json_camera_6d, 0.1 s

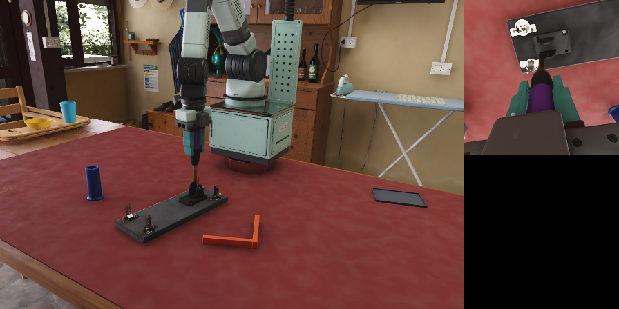R -110 -15 995, -2 94 34, -65 25 -72, 30. Camera 1240, 2 -94 -33
{"arm": {"position": [-0.110, -0.015, 0.995], "rotation": [0.763, 0.238, -0.601, -0.646, 0.250, -0.721], "gripper": 0.030}}

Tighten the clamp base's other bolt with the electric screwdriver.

{"arm": {"position": [-0.110, -0.012, 0.996], "rotation": [0.763, 0.238, -0.601, -0.646, 0.249, -0.722], "gripper": 0.000}}
